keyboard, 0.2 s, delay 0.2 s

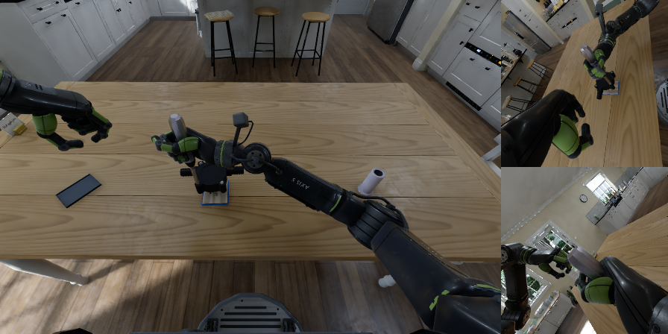R -207 312 299, -87 1 -49, -49 -5 87, 0, tips 35 65 102, 20 41 66, 6 39 66, -9 34 62, -22 33 59. L -330 290 303, -6 100 -2, -76 -6 -65, 5, tips 17 -33 107, 18 -62 108, 6 -43 74, -10 -40 66, -21 -39 60. Base. Head 0 50. Camera 580, 0 77 64, 100 0 0

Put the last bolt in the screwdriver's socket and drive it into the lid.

-
